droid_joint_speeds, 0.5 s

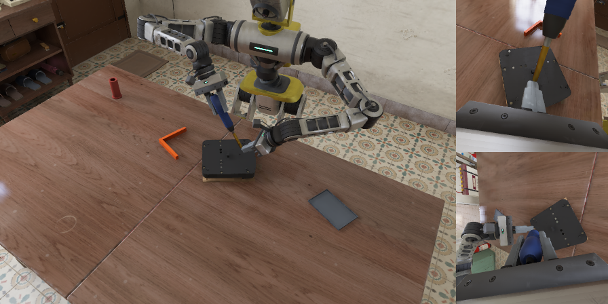R joints 108 41 -93 112 -78 59 -115, 441 -35 1023, 24 51 -83, 18 -86 -48, 30. L joints 66 48 -74 102 -73 56 -47, 438 66 874, -1 -72 -70, -100 0 1, 0. Torso joints 348. Base. Camera 1298 362 1748, -66 -28 -70, -40 92 1

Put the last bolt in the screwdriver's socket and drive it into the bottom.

[0.01, 0.00, 0.00, -0.01, 0.01, 0.02, -0.01, 1.00, -0.03, 0.02, 0.00, 0.00, 0.00, -0.01, -0.04, 1.00, 0.000, 0.000, 0.000, 0.000]
